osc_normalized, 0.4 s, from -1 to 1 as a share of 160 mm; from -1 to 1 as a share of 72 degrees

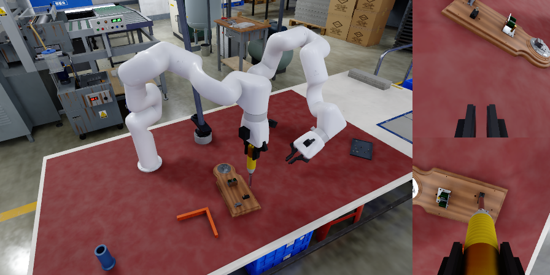R 483 4 269, 0 0 -100, 98 18 0, 34. L 436 256 87, -4 -86 -51, -90 -20 40, 10. Camera 1057 -404 858, -74 30 -60, 41 91 -6

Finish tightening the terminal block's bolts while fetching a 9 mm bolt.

[0.026, -0.022, -0.187, 0.000, 0.000, 0.000, 0.54, 0.074, 0.528, -0.003, 0.150, 0.275, 0.157, 0.78]
